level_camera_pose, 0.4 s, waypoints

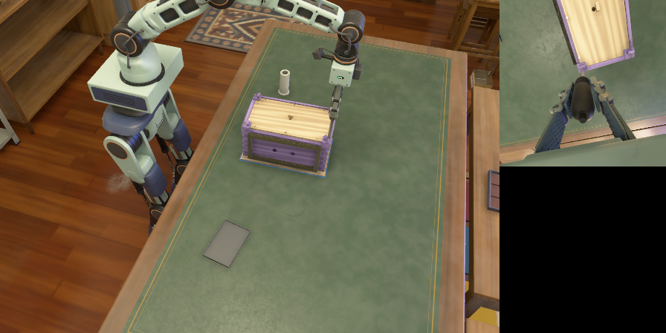R 259 925 999, 0 100 0, 29 0 96, 30. Base. Camera 2000, 0 77 64, 100 1 0
R565731500500600500529500596030 B500500500

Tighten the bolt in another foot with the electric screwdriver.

R565732500500600500529500596000
